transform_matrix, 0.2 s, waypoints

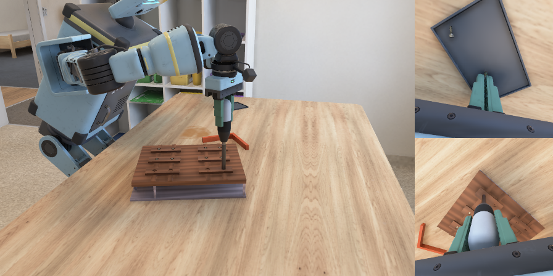R 593 -374 974, 0 0 -100, -34 -94 0, 36. L 425 400 775, 0 0 -100, 10 -99 0, 2. Base. Camera 779 -1251 1286, -24 89 -38, 97 25 -1
right matrix: 0.940 -0.340 0.002 0.593 -0.340 -0.940 -0.001 -0.374 0.003 0.001 -1.000 0.974; gripper: 0.036
left matrix: 0.995 0.101 0.001 0.425 0.101 -0.995 0.001 0.400 0.001 -0.001 -1.000 0.775; gripper: 0.002
base: 0.000 0.000 0.000

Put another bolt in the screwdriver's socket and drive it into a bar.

right matrix: 0.937 -0.350 -0.002 0.593 -0.350 -0.937 -0.002 -0.374 -0.001 0.003 -1.000 0.974; gripper: 0.001
left matrix: 0.995 0.097 -0.006 0.426 0.097 -0.995 -0.006 0.399 -0.006 0.006 -1.000 0.789; gripper: 0.005
base: 0.000 -0.001 0.000
